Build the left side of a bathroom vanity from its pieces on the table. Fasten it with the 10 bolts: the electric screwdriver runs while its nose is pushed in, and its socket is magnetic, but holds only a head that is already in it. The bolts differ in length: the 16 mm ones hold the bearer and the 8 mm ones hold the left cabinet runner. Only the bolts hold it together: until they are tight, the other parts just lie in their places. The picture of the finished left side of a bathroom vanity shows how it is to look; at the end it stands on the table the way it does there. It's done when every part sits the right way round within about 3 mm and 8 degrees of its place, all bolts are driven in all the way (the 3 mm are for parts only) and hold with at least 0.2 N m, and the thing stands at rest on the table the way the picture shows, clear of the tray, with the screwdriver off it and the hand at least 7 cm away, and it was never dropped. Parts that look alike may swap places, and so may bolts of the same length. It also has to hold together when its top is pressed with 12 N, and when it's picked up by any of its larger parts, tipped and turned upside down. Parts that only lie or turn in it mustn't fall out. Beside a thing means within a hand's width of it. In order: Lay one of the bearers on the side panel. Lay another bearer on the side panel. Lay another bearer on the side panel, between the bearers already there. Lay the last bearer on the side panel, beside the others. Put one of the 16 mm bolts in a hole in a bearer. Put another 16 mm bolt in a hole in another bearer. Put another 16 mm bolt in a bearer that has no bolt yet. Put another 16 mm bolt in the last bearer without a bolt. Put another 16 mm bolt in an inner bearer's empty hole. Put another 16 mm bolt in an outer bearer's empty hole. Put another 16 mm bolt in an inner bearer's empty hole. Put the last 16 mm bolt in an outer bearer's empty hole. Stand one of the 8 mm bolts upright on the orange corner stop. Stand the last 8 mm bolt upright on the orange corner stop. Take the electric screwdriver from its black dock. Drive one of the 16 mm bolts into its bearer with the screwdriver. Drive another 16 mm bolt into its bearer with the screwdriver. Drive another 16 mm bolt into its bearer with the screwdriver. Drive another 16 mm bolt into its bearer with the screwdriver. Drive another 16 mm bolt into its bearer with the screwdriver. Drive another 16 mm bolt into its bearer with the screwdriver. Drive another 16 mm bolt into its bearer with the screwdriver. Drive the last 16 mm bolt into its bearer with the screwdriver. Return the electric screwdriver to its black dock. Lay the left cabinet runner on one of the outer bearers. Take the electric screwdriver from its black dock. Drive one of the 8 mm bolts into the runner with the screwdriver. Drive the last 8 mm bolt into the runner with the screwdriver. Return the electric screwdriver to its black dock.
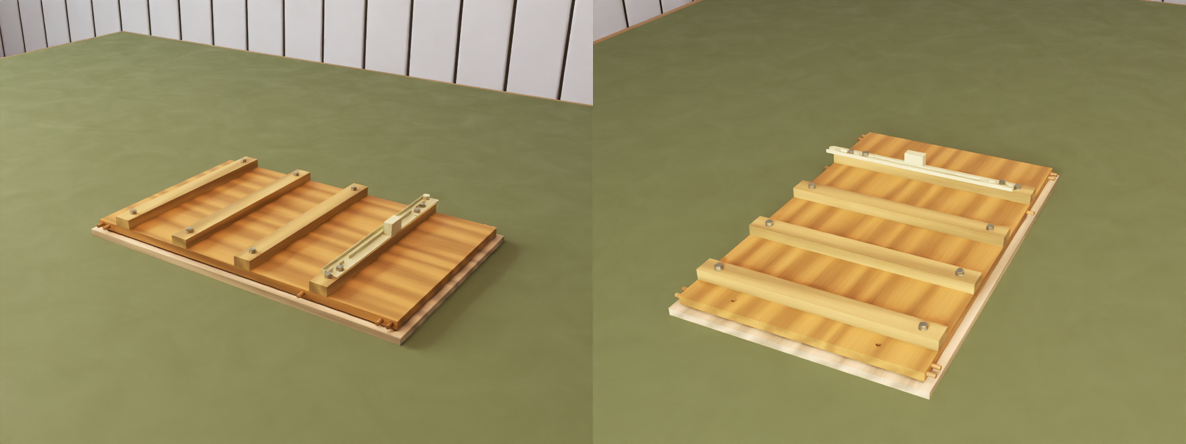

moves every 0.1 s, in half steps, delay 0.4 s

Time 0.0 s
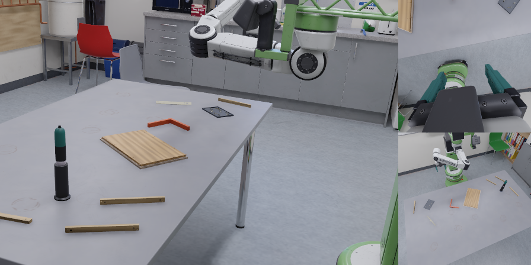C521 R554595708501600500534500594094e503572655

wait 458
R500502500e496490495
hold
Re498488494
hold
Re498484494
hold
Re498482491
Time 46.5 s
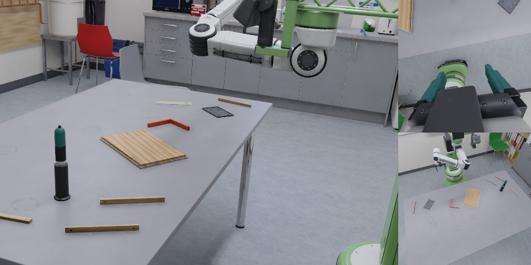C521 R554595708501600500534500594094e502570654

Re499482490
hold
Re501482492
Re499478490
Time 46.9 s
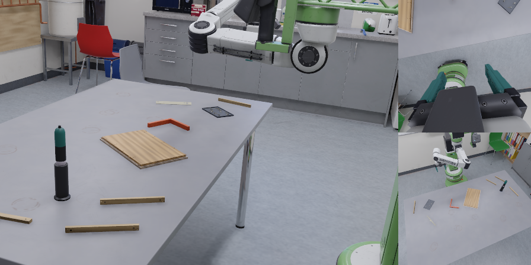C521 R554595708501600500534500594094e502567652

hold
Re501482492
hold
Re502484493
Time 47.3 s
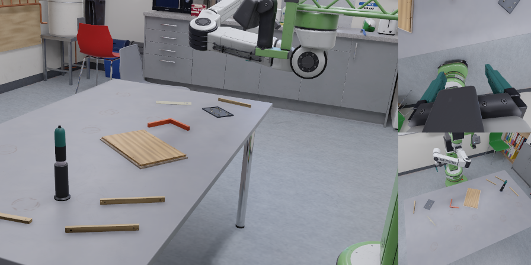C521 R554595708500600500534500594094e502564651

hold
R500498500e502486493
R500498500
hold
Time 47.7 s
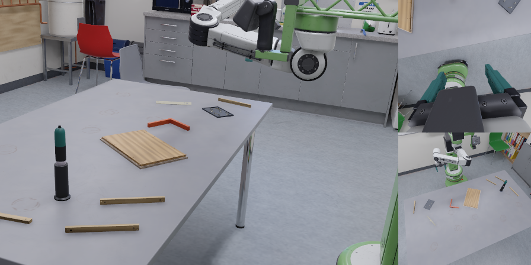C521 R554595708501600500534500594094e502560649

Re502492496
hold
hold
hold
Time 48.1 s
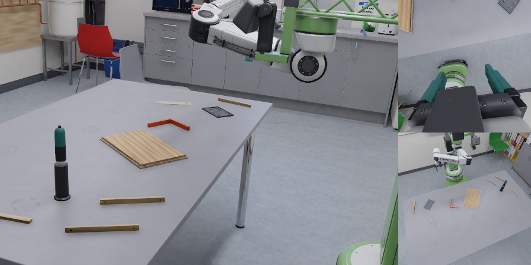C521 R554595708501600500534500594094e502559648

hold
hold
hold
hold
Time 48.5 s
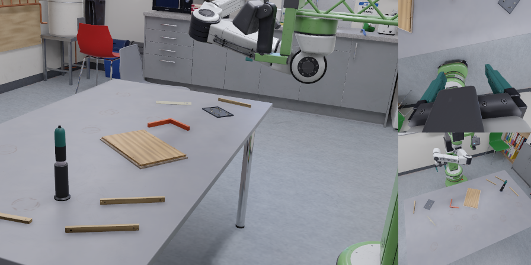C521 R554595708501600500534500594094e502558648

hold
Re500510506
Re499532514
Re500552524
Re502560530
Re505556530
Re506538522
hold
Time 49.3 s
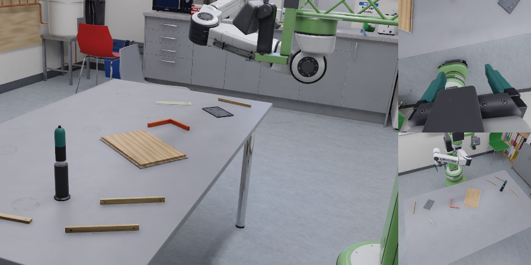C521 R554595708501600500534500594094e502564650

hold
hold
hold
hold
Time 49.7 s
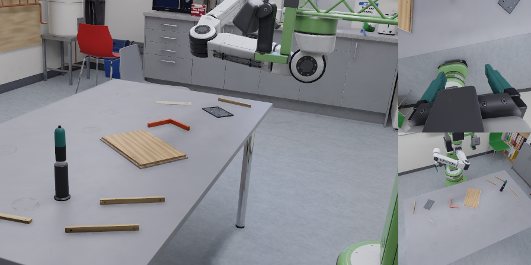C521 R554595708501600500534500594094e503572654

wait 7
Re496490495
hold
R500502500e495486494
hold
Re496484493
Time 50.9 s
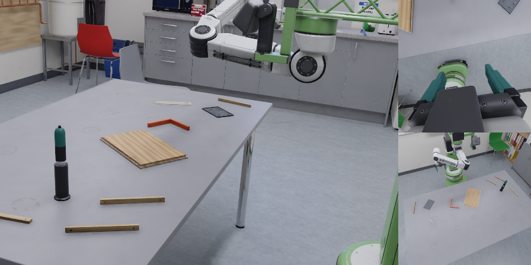C521 R554595708501600500534500594094e503571654

hold
Re498482491
hold
Re499480493
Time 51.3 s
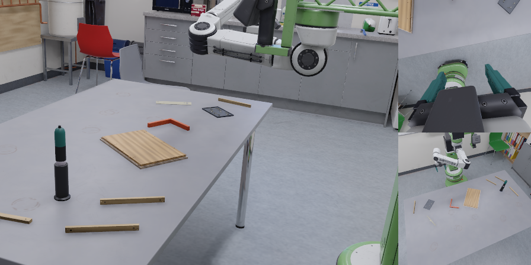C521 R554595708501600500534500594094e502569653

Re498476491
hold
Re501484492
hold
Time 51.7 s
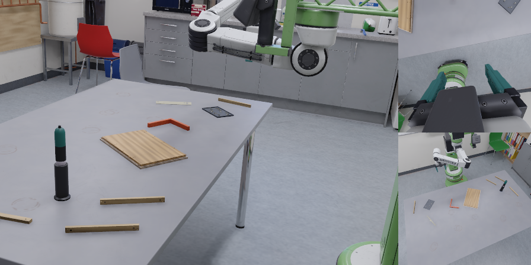C521 R554595708501600500534500594094e502565652

R502496499e502482490
hold
Re502484493
R500498500
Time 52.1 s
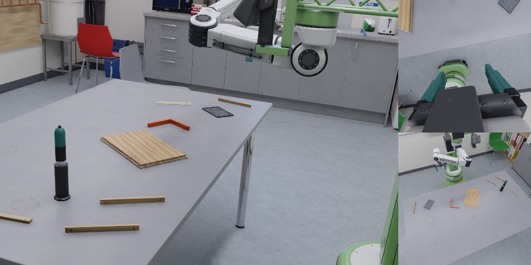C521 R554595708501600500534500594094e502562650

Re500488494
hold
R500498500
hold
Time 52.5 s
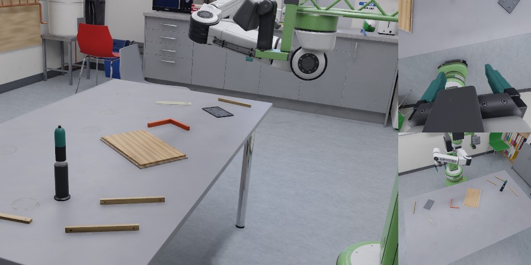C521 R555595708500600500534500594094e502559649

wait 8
Re498524510
Re500548521
Re502560527
Re505558527
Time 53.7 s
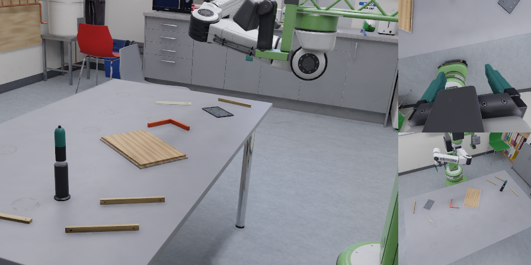C521 R554595708501600500534500594094e502558648

Re507546523
hold
hold
hold
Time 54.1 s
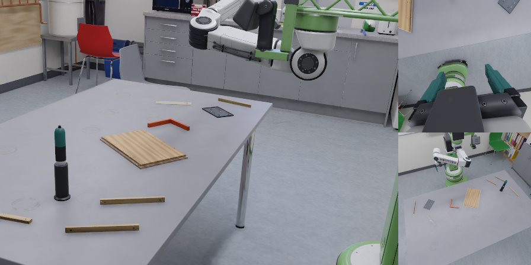C521 R554595708501600500534500594094e502569653

hold
hold
hold
hold
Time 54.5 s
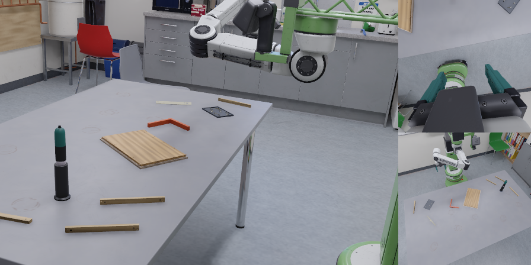C521 R554595708501600500534500594094e503572654

hold
R500500500
hold
R500502500
Re497494497
hold
Re496488495
hold
Re498486494
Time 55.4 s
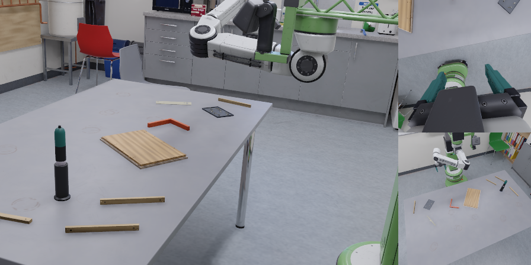C521 R554595708501600500534500594094e503571654

hold
Re496482493
Re498480491
hold
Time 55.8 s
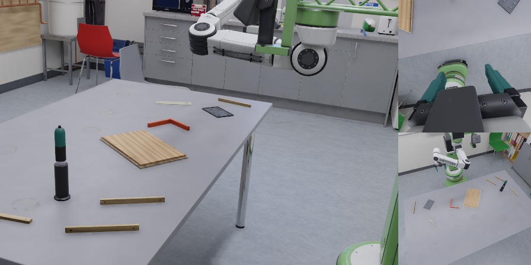C521 R554595708501600500534500594094e502569653

Re499486493
Re499476490
hold
Re501484492
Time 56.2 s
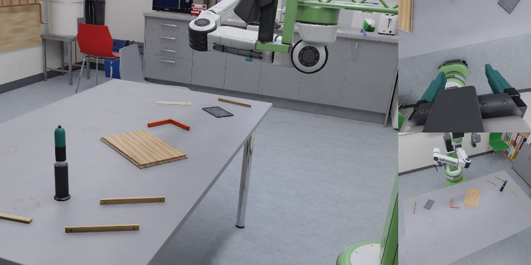C521 R554596708501600500534500594094e502567652

hold
Re501482492
hold
Re502484493
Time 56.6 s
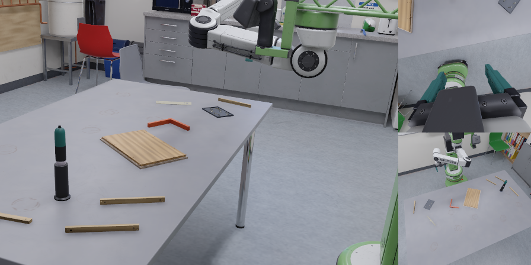C521 R554595708501600500534500594094e502562650

hold
R502496499e500486494
hold
hold
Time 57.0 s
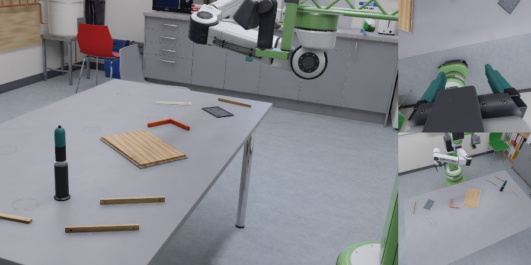C521 R554595708501600500534500594094e502559649

hold
hold
hold
hold
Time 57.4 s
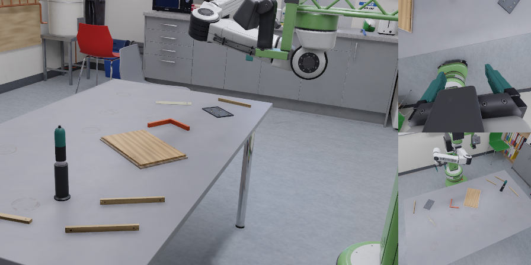C521 R555595708501600500534500594094e502557648

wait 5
Re499520508
Re499546520
Re502560527
Re505560527
R500500500e505550524
hold
